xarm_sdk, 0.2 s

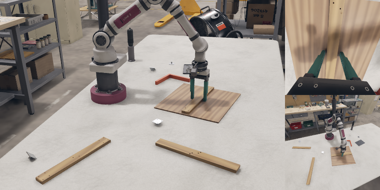R 423 53 780, 0 0 -100, -97 23 0, 50. Camera 624 -1317 1419, -30 86 -41, 95 31 -4
arm.set_servo_cartesian([423.1, 53.4, 780.4, -179.9, 0.2, -103.2])
arm.set_gripper_position(528)

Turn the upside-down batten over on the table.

arm.set_servo_cartesian([424.1, 53.4, 780.5, -179.8, 0.2, -103.1])
